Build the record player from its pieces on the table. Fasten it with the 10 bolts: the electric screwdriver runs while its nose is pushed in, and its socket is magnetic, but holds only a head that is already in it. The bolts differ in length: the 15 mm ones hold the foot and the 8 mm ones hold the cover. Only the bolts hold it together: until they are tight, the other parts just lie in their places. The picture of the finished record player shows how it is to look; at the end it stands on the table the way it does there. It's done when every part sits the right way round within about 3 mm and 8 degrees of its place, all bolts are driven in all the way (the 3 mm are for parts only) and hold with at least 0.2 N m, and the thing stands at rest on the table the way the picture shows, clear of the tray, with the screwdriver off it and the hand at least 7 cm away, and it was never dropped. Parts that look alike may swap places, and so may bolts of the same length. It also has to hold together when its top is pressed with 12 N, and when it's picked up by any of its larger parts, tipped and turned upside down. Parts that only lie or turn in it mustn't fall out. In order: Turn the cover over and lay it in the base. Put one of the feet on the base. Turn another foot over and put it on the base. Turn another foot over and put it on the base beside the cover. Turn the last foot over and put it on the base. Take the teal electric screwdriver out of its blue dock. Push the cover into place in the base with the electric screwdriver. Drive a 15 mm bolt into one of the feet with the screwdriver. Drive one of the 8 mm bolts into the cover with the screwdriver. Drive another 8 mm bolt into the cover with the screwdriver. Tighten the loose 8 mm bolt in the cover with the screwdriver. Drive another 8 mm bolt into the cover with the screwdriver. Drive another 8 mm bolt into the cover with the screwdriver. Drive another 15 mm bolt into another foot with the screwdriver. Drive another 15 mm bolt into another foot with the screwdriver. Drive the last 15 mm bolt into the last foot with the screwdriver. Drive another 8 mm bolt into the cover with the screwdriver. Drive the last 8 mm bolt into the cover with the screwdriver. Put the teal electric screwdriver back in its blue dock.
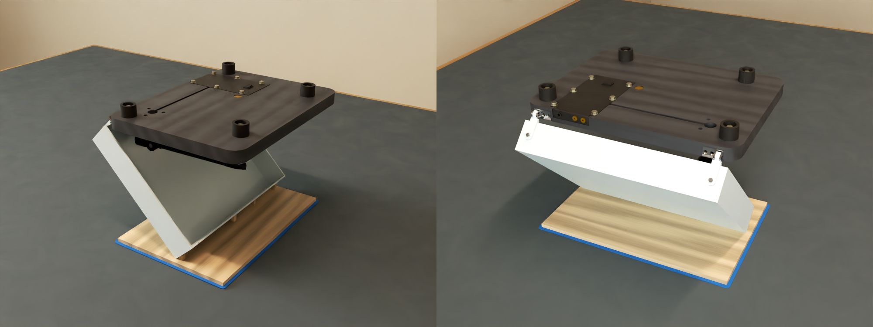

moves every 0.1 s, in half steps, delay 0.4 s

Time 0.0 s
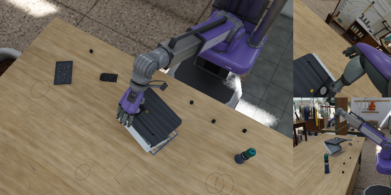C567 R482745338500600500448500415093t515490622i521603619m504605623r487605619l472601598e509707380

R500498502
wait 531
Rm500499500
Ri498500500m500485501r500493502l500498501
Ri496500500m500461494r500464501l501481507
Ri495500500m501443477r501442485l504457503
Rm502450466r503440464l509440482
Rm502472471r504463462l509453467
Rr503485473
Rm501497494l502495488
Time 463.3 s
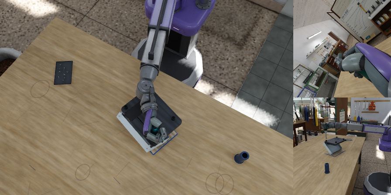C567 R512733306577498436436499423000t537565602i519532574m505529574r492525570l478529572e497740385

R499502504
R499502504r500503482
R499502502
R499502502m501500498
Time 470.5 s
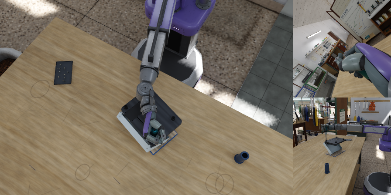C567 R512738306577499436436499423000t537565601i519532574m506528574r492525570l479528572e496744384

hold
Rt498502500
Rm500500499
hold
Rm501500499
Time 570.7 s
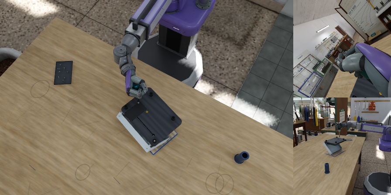C567 R496736354587500450450494413000t536565601i518532574m506529574r492526569l480527571e477743426

hold
Rr499503484
hold
hold
hold
Rt499501500
hold
Rr499503484
hold
hold
hold
Rt498502499r498503484
hold
hold
hold
hold
Rr499503484
hold
hold
hold
hold
hold
Rr500503484
hold
hold
Rt499502499
hold
hold
hold
hold
Rr499503484
hold
hold
hold
hold
hold
Rr498503484
hold
hold
hold
hold
Rr499503483
hold
hold
Rt498502499
hold
hold
Rr500503484
hold
hold
hold
hold
hold
hold
Rr499503484
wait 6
Rt499501499
hold
Rr498503484
hold
hold
hold
hold
Rr499503483
hold
Rt499502500
hold
Rr500503484
hold
hold
hold
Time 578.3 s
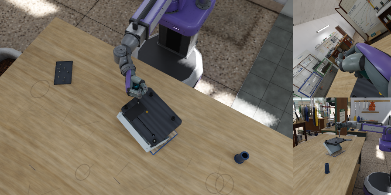C567 R496736354587500450450494413000t536565602i518532574m506529574r491526569l480527571e477743426

hold
R497496503
R493494504499502502500
R479494507497506503500
R464494511497510503500
R444498516494516501500r499503484
R427504521492522502500
R413510524493526504500t498502498
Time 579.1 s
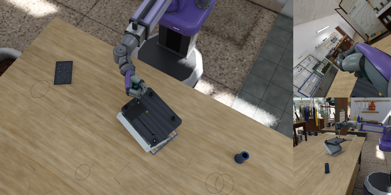C567 R495736354586500450450493414000t536565602i518532574m506529574r492526569l480527571e477743426

R401514525493530504500
R398518528493532504500
R401524532492530502500
R406528535494530501500
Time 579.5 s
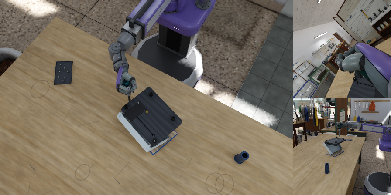C567 R483736357580499440440489421000t536565602i518532574m506529574r492526569l480527571e473745430

R407530532494530501500
R408532534496532501500t499501500
R410534534496530501500r499503483
R409536538498530500500
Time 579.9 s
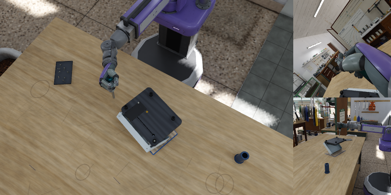C567 R463740362566496425426484435000t535566601i518532574m506529574r492526569l480527571e466750437

R405534541500532498500
R406532545501532498500
R409532546501532498500
R409532548501532498500
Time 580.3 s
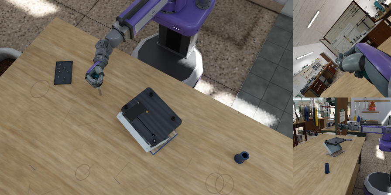C567 R444747368549494413414481452000t536566601i518532574m506529574r492526569l480527571e460757443

R413532547503532497500
R413532547503532495500
R413532547505532495500t498501500
R413530547505530495500
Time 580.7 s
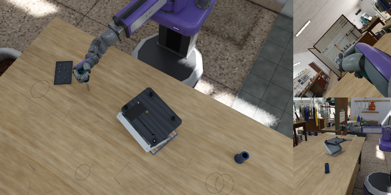C567 R424754377530493405406482472000t536565601i518532574m506529574r492526569l480527571e454763449

R413530547505530497500
R413528547505528497500
R414528545505526495500
R418530544505524495500
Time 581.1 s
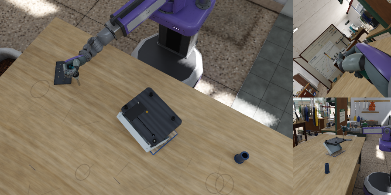C567 R406761386509495401401486492000t536565602i518532574m506529574r492526569l480527571e448767454

R423534545505522495500
R432534540505520497500r499503484
R442534531505516497500
R458528523503512497500
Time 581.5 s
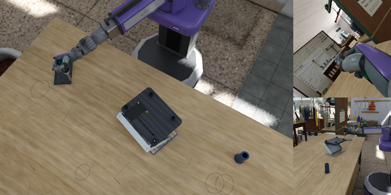C567 R387767396491497400401489510000t535565602i518532574m506529574r492526569l480527571e440771457

R473524515503508497500
R486516510
R495510503
R499504502
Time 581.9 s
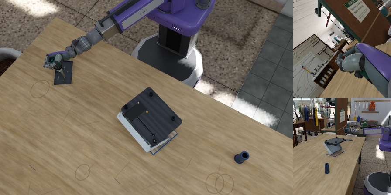C567 R374775403479500402403490521000t535565602i518532574m506529574r492526569l480527571e433775460

Rt499502499
hold
hold
hold
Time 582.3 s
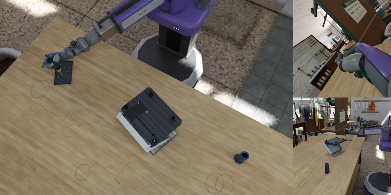C567 R371778405477501403403491523000t535565602i518532574m506529574r492526569l480527571e430778460

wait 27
Rt499502498
hold
R504502499
R506506499502502500500r500503484
R506510499t498501500
R502508500
R500506500
R502504500
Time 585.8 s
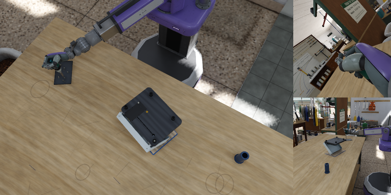C567 R371779404476501403403491523000t536566601i518532574m506529574r492526569l480527571e430779460

R501502504
R500500508t499501500
R498498515500498500500r499503484
R499498521500496500500
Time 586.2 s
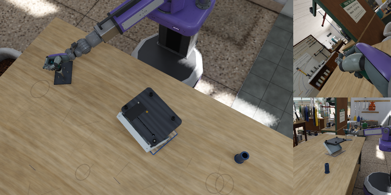C567 R371781404476501403403491524000t535566601i518532574m506529574r492526569l480527571e431781459

R502498524500488500500
R510498524500480500500
R516498523500472500500
R520498522500466500500
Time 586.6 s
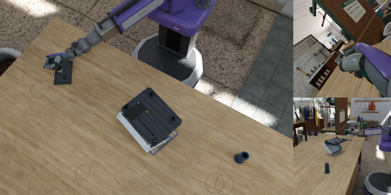C567 R371781406477501403403491523000t536565602i518532574m506529574r492526569l480527571e431781461

R520498522500464500500
R520498522502464500500
R521498524502464501500r499503484
R519498526500464502500
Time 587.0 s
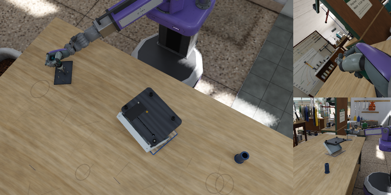C567 R374781410491501400401491509000t536565602i518532574m506529574r492526569l480527571e428781468

R519498526500462500500
R520498528500462500500
R520498528500464502500
R520498528500464502500
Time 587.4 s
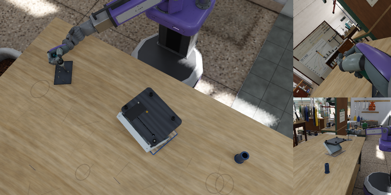C567 R379781414515501401401491485000t536565602i518532574m506529574r492526569l480527571e422781476

R522498528500464500500
R521498532500464500500
R519500532500464502500
R517500533500464502500
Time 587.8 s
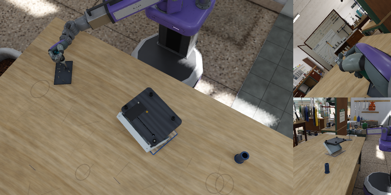C567 R384781420538501408408491462000t536565602i518532574m506529574r492526569l480527571e414781483

R513498528500468500500
R510498522500476500500
R508498516500484500500r498503484
R509498510
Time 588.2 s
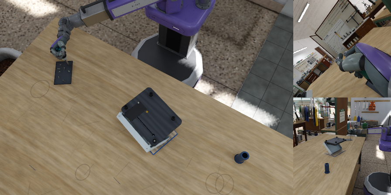C567 R389782426559501419420491441000t536565602i518532574m506529574r492526569l480527571e406781488

R508498508
R508498508
R508498508r499503484
R506498509t499502499
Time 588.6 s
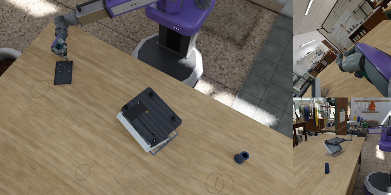C567 R391782431570501429429492430000t536565602i518532574m506529574r491526569l480527571e400781491

R506496507
R505496505r500503484
R503494503
R500490502
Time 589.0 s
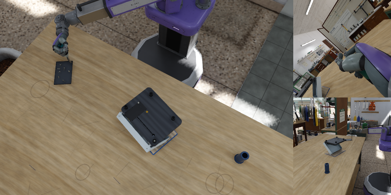C567 R393781432571501429429491430000t536565602i518532574m506529574r491526569l480527571e401781492

R500488498t498502499
R499490496502502501500
R495494489506506500500
R490496478512510499500
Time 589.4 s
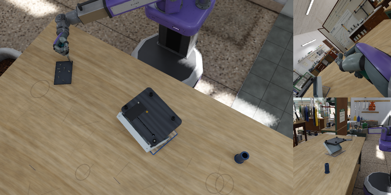C567 R393781433571501429430491430000t536565602i518532574m506529574r492526569l480527571e402781493

R487502464520516497500
R484508455528522497500
R481512451530524496500
R479514452532526496500
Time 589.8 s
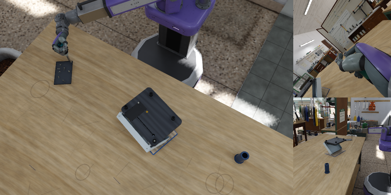C567 R392780431569502428428493431000t536565602i518532574m506529574r492526569l480527571e402779492

R476520455532526496500
R474522457532526498500
R471524460534526497500
R472526462534528497500
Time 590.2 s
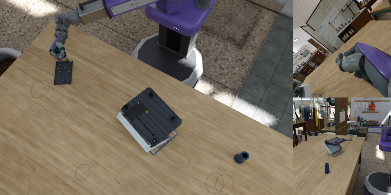C567 R388782422559514420419507442000t536565602i518532574m506529574r492526569l480527571e405774487

R469528467534528495500
R469532469534528495500
R468534473534526495500
R467534477534526497500
